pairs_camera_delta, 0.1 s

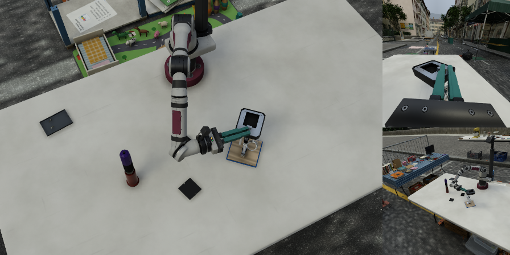R 189 14 1501, 95 -27 18, 32 84 -43, 6. Camera 1519, -1 -50 -87

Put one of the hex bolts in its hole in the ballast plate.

position x=+0 y=+2 z=+1 grip=-6
